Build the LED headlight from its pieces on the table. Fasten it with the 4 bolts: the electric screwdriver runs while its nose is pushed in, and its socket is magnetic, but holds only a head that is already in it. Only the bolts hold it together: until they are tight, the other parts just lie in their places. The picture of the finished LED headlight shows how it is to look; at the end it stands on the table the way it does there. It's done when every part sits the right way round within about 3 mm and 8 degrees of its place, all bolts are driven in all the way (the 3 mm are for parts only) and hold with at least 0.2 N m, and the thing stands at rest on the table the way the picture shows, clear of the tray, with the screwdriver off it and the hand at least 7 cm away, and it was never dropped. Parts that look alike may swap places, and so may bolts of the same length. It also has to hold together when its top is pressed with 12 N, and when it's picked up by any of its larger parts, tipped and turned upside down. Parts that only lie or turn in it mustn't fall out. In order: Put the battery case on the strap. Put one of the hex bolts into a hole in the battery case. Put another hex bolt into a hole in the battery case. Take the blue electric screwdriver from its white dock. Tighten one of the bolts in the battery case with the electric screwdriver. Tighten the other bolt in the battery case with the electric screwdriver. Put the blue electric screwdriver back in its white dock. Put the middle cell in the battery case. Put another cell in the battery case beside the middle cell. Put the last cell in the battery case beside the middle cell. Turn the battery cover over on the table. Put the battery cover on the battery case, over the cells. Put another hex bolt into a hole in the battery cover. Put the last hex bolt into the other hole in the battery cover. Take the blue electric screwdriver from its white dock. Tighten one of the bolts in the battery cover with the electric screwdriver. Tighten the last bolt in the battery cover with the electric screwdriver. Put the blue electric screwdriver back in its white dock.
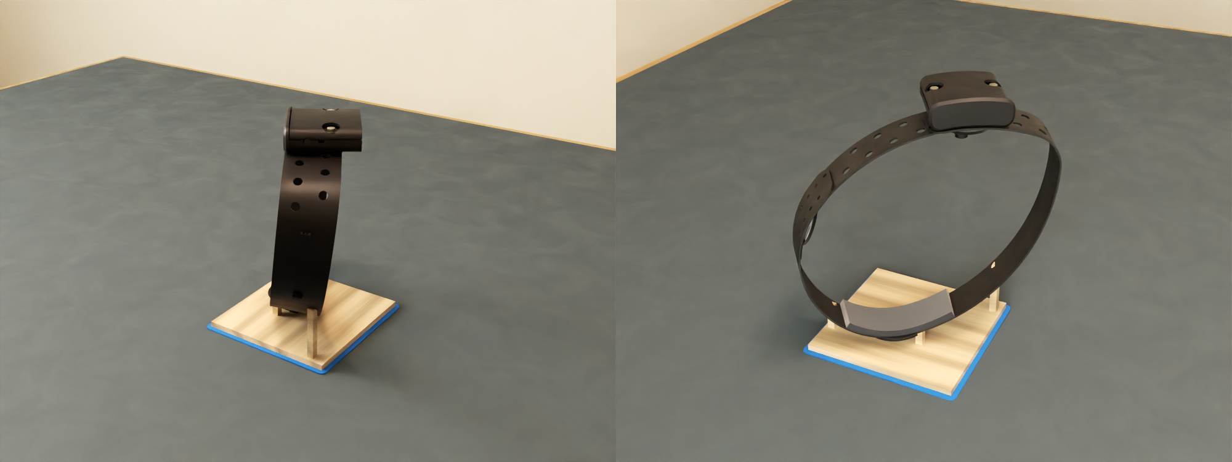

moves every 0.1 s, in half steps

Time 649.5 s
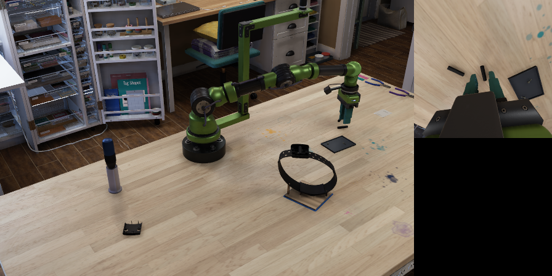C531 R635740677499600500518500402027e563675648

R494514501500498500500
R493516503
R495516503
R496514502502500499500
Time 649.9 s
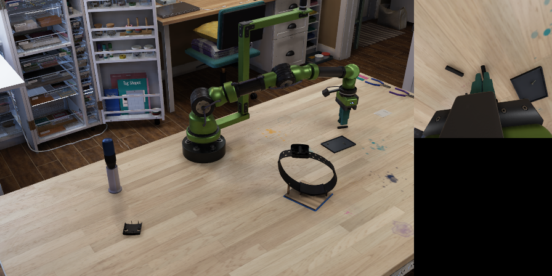C531 R633743678499600500519500402000e563674647

R498512501
R498508501
R498508501
R500506500
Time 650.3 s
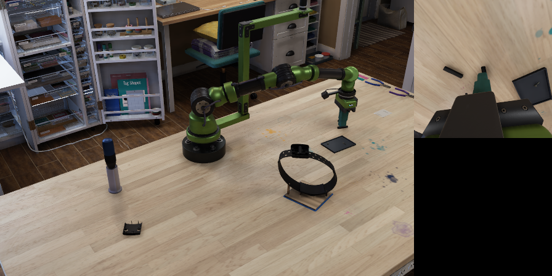C531 R633745678500600500519501402000e563674646

R501504497
R502502495
R501502493
R502502490
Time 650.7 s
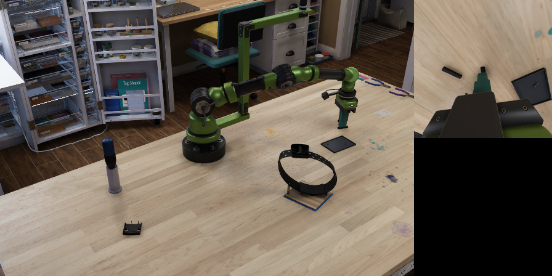C531 R633745677500600500519501402000e563674645

R502502490
R501502488
R501502488
R502504490
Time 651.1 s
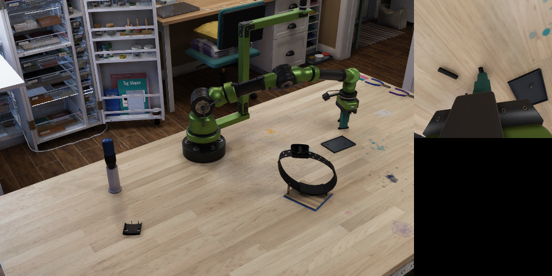C531 R633745674500600500519501402000e563673644

R502504490
R502504490
R500500496
R500496500
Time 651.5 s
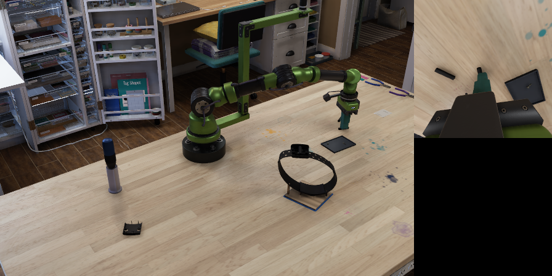C531 R634745673500600501519501402000e563673643

R499490503500500500528
R499482507
R496480511
R496480511
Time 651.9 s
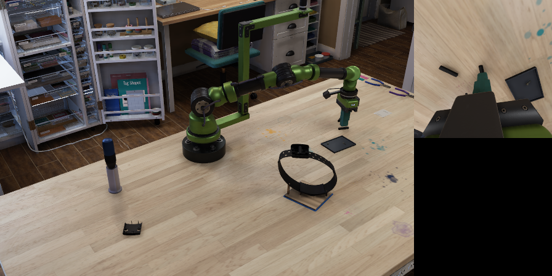C531 R633743674500600501519501402000e563672644

R499486507
R500492504
hold
hold
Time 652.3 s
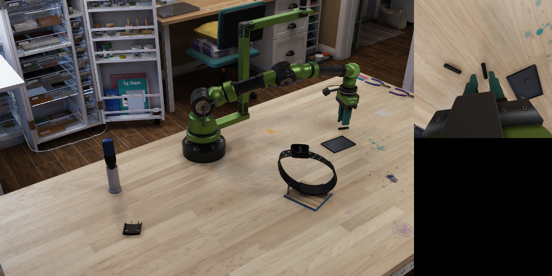C531 R633740675500600501519501402028e562671645

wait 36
R500500500498500501487
R502504499496500500500
R503510496492500497500
R503514496489500496500
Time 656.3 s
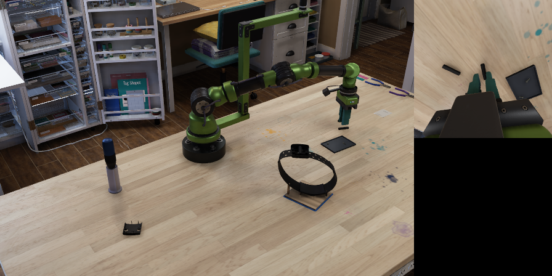C531 R633741675500600497519497402015e563672646

R501514497490500498500
R501514497490500498500
R503514496490500498500
R502512499
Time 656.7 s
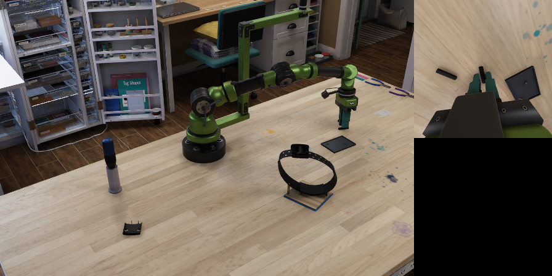C531 R634744674502599490519489402015e563674649

R500512500
R500510500
R500508500
hold
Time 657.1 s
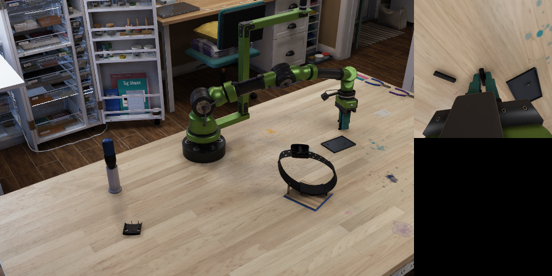C531 R634747674502599489519489402015e563675649

R500502500
hold
hold
Re497494512
hold
